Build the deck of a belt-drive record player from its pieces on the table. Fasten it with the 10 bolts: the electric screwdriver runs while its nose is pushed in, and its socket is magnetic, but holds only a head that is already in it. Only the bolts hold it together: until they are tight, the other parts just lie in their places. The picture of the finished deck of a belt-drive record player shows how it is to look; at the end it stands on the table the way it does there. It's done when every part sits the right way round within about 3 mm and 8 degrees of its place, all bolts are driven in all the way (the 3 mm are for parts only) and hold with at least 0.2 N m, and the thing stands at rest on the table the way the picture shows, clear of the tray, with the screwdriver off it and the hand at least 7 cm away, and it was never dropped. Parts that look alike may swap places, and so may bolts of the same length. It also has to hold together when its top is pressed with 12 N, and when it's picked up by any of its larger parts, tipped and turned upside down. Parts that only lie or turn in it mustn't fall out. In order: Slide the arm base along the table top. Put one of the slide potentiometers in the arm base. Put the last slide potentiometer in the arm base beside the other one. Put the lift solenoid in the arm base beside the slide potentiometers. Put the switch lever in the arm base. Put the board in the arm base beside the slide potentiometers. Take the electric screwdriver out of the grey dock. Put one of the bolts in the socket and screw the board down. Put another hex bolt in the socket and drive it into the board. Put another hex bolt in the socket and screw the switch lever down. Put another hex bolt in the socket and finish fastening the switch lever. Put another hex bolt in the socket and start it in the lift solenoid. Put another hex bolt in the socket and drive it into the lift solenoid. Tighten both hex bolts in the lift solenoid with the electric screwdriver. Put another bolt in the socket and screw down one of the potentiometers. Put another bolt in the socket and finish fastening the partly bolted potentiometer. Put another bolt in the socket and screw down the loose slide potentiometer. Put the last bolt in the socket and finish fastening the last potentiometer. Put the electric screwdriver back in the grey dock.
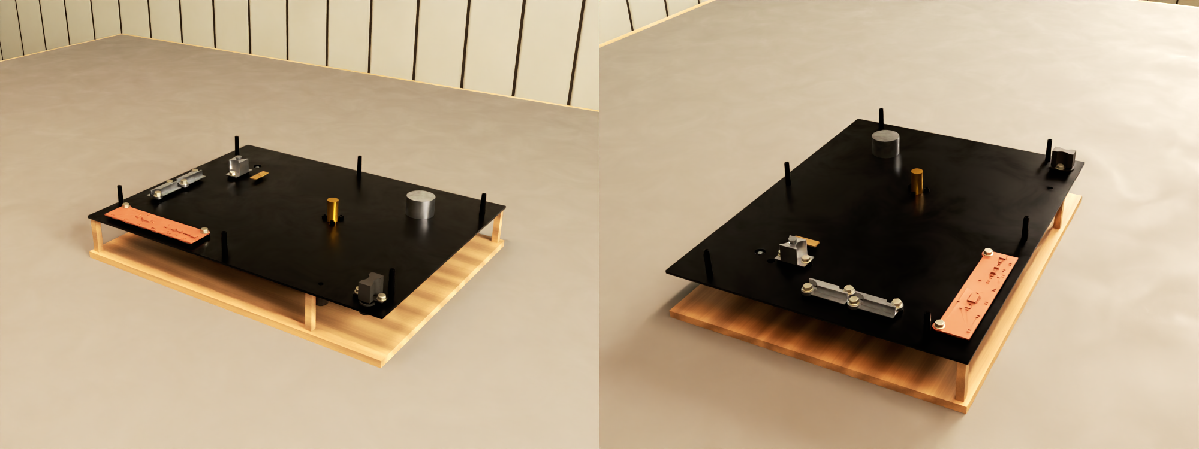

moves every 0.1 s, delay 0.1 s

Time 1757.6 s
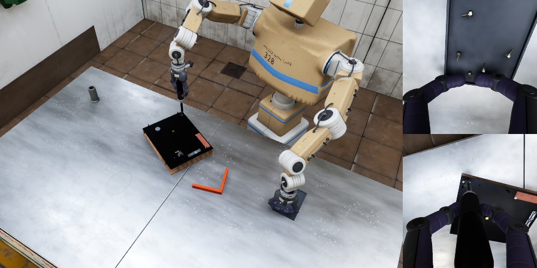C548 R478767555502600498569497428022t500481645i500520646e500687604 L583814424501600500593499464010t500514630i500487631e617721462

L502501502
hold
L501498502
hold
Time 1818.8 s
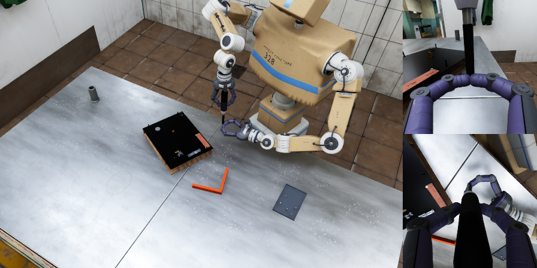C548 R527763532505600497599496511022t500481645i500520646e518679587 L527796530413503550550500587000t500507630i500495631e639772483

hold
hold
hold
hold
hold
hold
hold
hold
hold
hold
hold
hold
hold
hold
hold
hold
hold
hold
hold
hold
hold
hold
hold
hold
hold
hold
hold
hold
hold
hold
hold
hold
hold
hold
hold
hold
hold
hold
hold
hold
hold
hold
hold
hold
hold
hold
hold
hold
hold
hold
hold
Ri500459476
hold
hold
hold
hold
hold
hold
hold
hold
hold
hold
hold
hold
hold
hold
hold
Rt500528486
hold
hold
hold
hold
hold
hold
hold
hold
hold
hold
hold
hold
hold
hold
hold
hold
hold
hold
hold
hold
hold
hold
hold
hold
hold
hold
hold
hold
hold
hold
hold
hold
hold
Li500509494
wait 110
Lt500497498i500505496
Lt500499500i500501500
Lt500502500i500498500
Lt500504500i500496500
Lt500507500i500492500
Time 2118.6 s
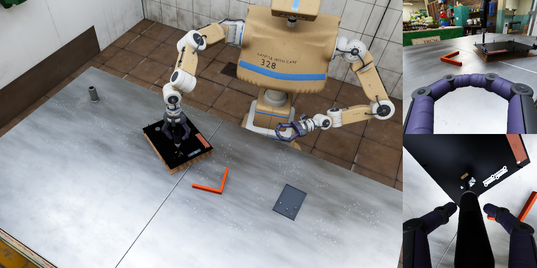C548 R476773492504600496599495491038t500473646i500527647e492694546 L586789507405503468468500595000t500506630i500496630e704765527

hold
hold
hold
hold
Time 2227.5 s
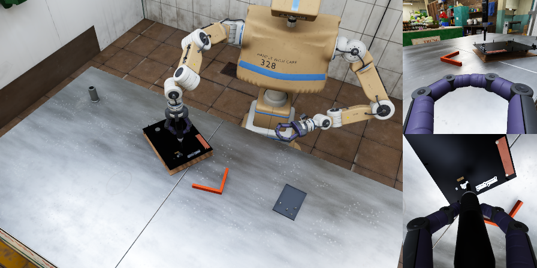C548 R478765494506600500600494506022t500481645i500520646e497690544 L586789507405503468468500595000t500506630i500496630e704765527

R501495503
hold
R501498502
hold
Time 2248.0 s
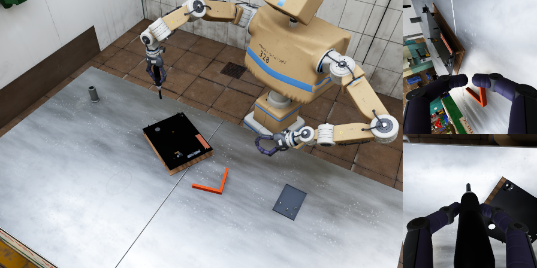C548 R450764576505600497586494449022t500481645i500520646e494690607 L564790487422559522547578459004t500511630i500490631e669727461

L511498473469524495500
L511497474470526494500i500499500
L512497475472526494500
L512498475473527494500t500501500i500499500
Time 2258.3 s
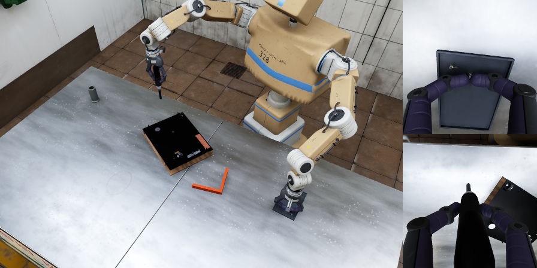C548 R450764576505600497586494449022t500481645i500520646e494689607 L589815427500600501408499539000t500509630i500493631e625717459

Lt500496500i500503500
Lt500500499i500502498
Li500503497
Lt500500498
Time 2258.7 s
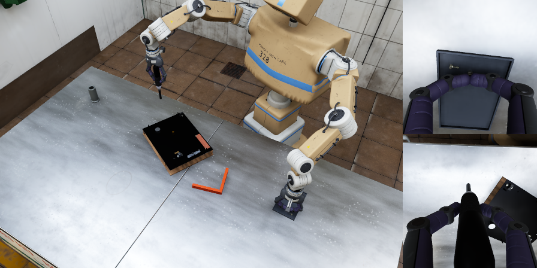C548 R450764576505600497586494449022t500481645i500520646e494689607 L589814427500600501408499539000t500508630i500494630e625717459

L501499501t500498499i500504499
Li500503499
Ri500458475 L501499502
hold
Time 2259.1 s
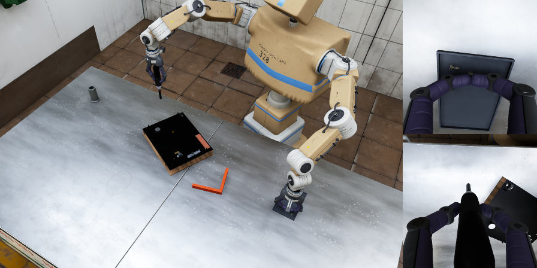C548 R450764576505600497586494449022t500481645i500520646e494689607 L589815427500600501408499539000t500508630i500494630e625718459

hold
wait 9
L501498502t500497498i500504498
L502490502t500495497i500507496
L502482501t500494497i500508496
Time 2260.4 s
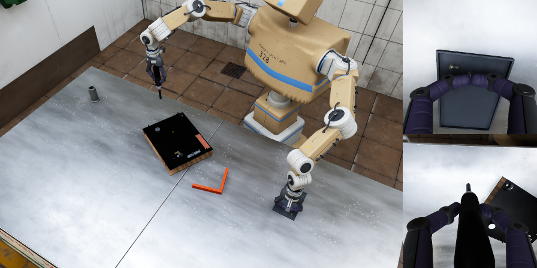C548 R450764576505600497586494449022t500481645i500520646e494690607 L589813427500600501408499540000t500508630i500494630e626717459

L502479501
L501481501
L501487501i500508495
hold
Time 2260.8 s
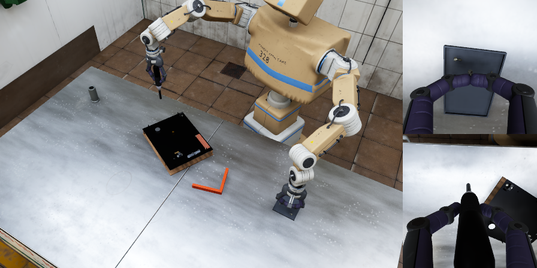C548 R450764576505600497586494449022t500481645i500520646e494689607 L589806427500600501408499540000t500508630i500494631e628712459

hold
hold
hold
hold
hold
hold
hold
hold
hold
hold
L501498502
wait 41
L500498502499499500500
L498498505499492500500
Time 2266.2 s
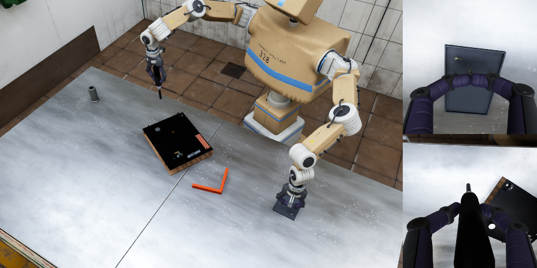C548 R450764576505600497586494449022t500481645i500520646e494689607 L589806427500600501408499539000t500508630i500494631e627712459

L496497509500483500500
L493496515500472500500
R503498502 L491496519500464500500
R505498500 L489496520500460500500
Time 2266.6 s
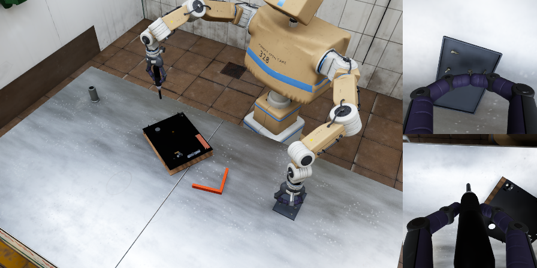C548 R450764576505600497586494449022t500481645i500520646e494689607 L587806430500600500401500516000t500507630i500494631e628713459

R508498498 L488495520500457500500
R510498497500501500500 L488494520500455500500e492501502
R511497498e501494504 L490495520501456500500e491496502
R512496497 L489495519501456500500
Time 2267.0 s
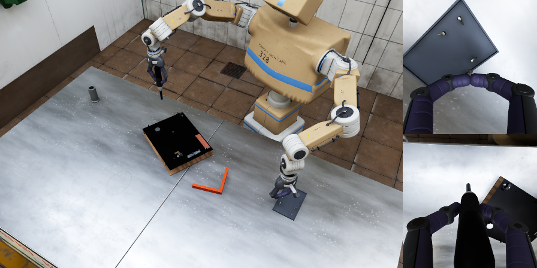C548 R452763574505600497585494448022t500481645i500520646e494687609 L581804439500600500414500449000t500507630i500494631e627713459

R514496497500501500500 L489495518500456500500e488497503
R515496495 L489495518500456500500
R515497494499501500500 L489495519500456500500e487496504
R514498494499502500500e502503497 L490497519501457499500e487496504
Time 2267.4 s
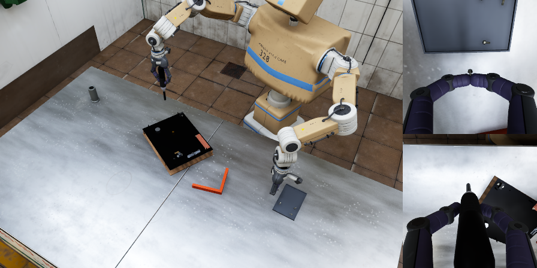C548 R457763572505600497585494447022t500481645i500520646e493684612 L577803446500600500462500408000t500507630i500494631e624712460

R514496494 L488496519500456500500
R515499495500501500500 L489497518500456500500e488499504
R515495493500501500500e506495496 L488493518500456500500e487494505
R517497494 L489495518501456500500e485495506
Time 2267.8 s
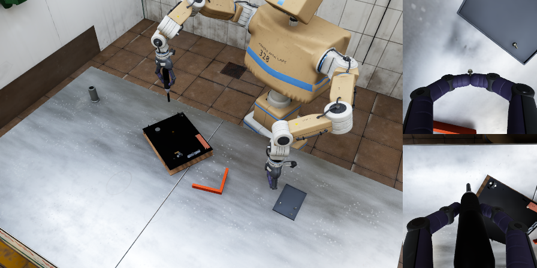C548 R463762568504600496584494446022t500481645i500520646e494683612 L572801453501600500525500403000t500507630i500494631e620710461

R517496494500501500500e504498496 L489496518501456500500
R516495492499502500500 L487495519500455500500e485496506
R516499493 L489497519500457499500
R515494492500501500500 L487492518500458500500e485493507
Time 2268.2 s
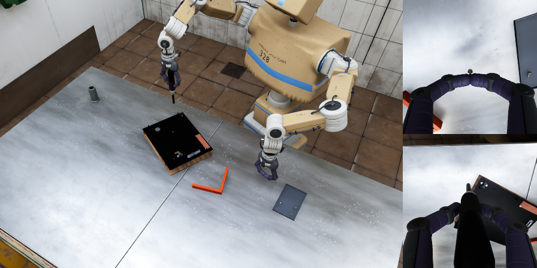C548 R469762564504600496582494444022t500481645i500520646e495683612 L567800461501600500578500437000t500507630i500494631e615709463

R514495494500501500500e505494493 L489495520501457500500
R515497494500501500500 L489496519502459501500e487497506
R515498495500501500500 L489498518503464501500
R515498494499502500500e504500494 L487496518504467501500
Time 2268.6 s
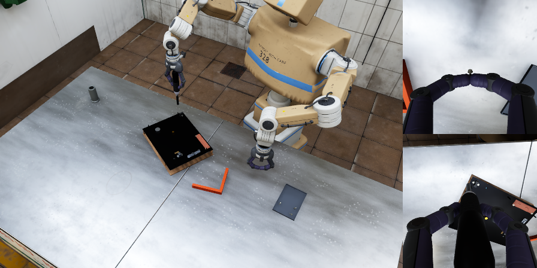C548 R474761562504600496582494443022t500481645i500520646e496680611 L563799468500600502599500486000t500507630i500494631e612708465

R515499494 L489497519505471501500e494507503
R515496493500501500500i500458474 L489495519507475502500
R515494493500501500500 L490495518508479503500
R516496493500501500500 L490497518509482503500
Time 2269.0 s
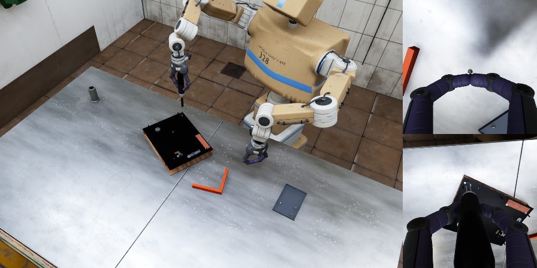C548 R480760558504600496581494441022t500481645i500520646e498680610 L557797477496599510595501533000t500507630i500494631e610710466

R516498494500501500500 L490499518510486504500
R515497493500502500500 L490498518511490505500
R515497492 L490497518512493507500
R515497493e505495492 L491498519512494508500
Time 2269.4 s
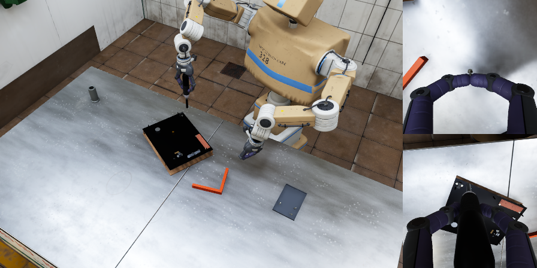C548 R486760554503600496579495439022t500481645i500520646e499680607 L552797485487596523587499550000t500507630i500494631e613715464

R515497494499501500500 L491500519512494508500
R514496494e506495493 L491500518511495508500
R514498493500501500500 L491500518511495508500
R514497493500502500500 L490498517511495509500
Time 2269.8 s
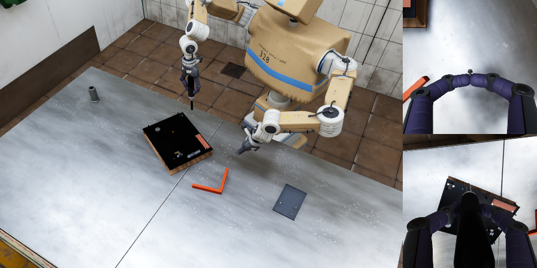C548 R492759551503600495578495438022t500481645i500520646e502677605 L547797493475589537582500557000t500507630i500494631e618721462

R514497494 L489498517511494509500
R514497494500501500500 L488498517511494509500
R514496494500501500500 L489499517510495509500
R514496494 L490499517510495510500
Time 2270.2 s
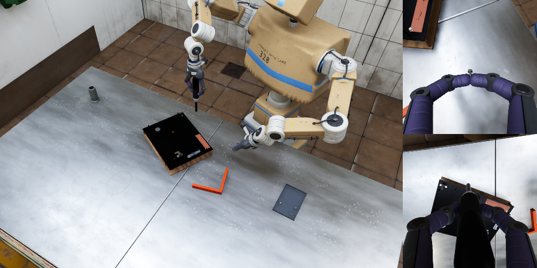C548 R498759547503600496577495437022t500481645i500520646e503677602 L542797500461578548577499564000t500507630i500494631e623728461

R515496495500501500500 L490499518510494510500
R515497494500502500500 L490499518510494510500
R514497493 L490499518510495510500
R514497493499501500500 L490499518510495511500
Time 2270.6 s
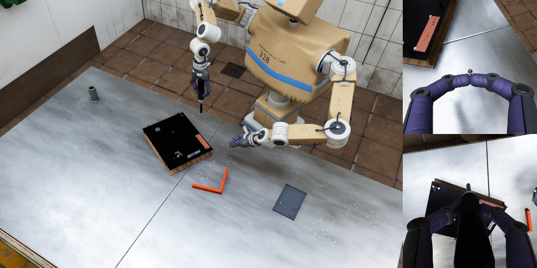C548 R504758544503600496576495435022t500481645i500520646e506677599 L537797508447564555572500569000t500507630i500494631e628737462

R515496494499501500500 L489499519510494511500
R514497495 L490498519509494511500
R513497494500501500500 L491499520509494511500
R513497494500502500500e510496491 L490500519509494511500
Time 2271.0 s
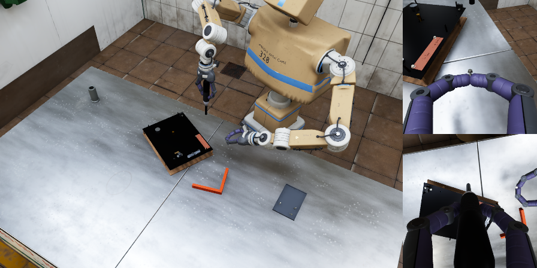C548 R509757541502600495575495434022t500481645i500520646e507677597 L533797514436550558567500574000t500507630i500494631e631745464

R513498494e512494493 L490500520509494511500
R512498495 L490499519508494512500
R511499496 L490499519508495512500
R511499495 L489499520508495512500
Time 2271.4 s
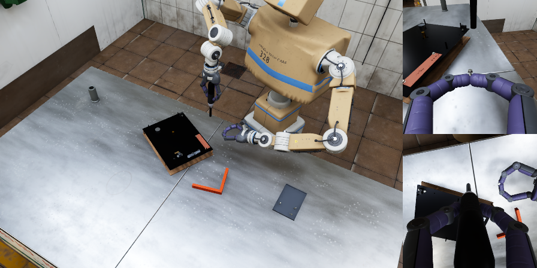C548 R514757537502600495574495433022t500481645i500520646e512675593 L528796523423529557560500580000t500507630i500495631e633758472

R510500495499501500500 L488500521507494511500
R509500496 L489500519506494511500
R509500497 L490500516506494510500
R507500498 L493500513505496508500
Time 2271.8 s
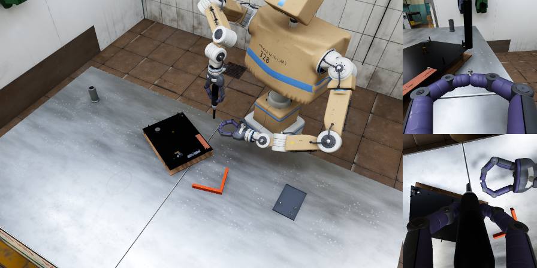C548 R518758534502600495573495432022t500481645i500520646e514676591 L523796531416510553554500584000t500507630i500495631e632768481

R505501499 L495499508503497505500
R505501499 L497498505
R505500498 L499499502500499501500
R504499499
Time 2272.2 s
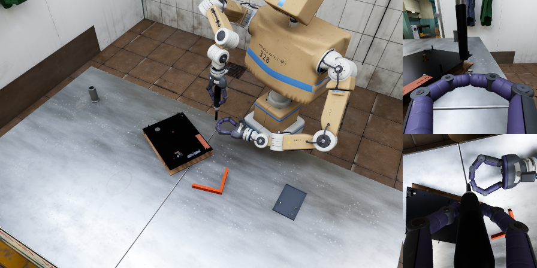C548 R521759533502600495573495432022t500481645i500520646e515677589 L521796534414503551551500586000t500507630i500495631e632771485

hold
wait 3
L501498501
hold
hold
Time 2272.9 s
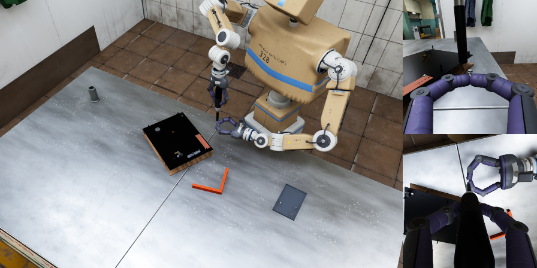C548 R521759533502600495573495432022t500481645i500520646e515677589 L521796533414502550550500586000t500507630i500495631e632771485

hold
hold
hold
hold
hold
hold
hold
hold
hold
hold
hold
hold
hold
hold
hold
hold
hold
hold
hold
hold
hold
hold
hold
Li500508495
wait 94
R501499503
R503502506
R504504507
R503503505
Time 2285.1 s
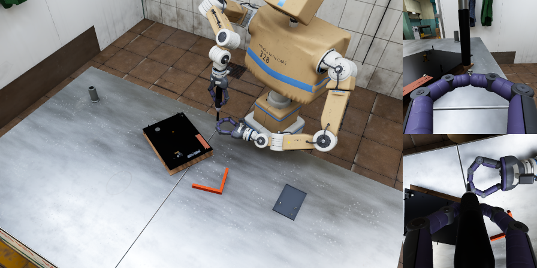C548 R522761534502600495573495432022t500481645i500520646e514678590 L521796533414502550550500586000t500507630i500495631e632771485

R502501503
R502500502
hold
hold
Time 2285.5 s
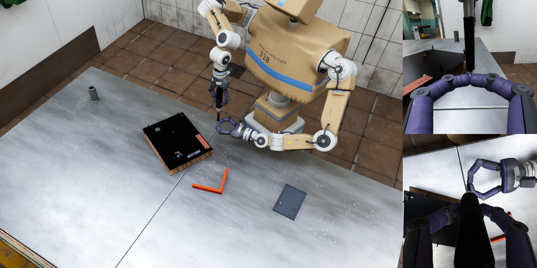C548 R523762534502600495573495432022t500481645i500520646e513678590 L521796533414502550550500586000t500507630i500495631e632771485

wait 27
R500498502
hold
R499498502
R500499502
R501500502
hold
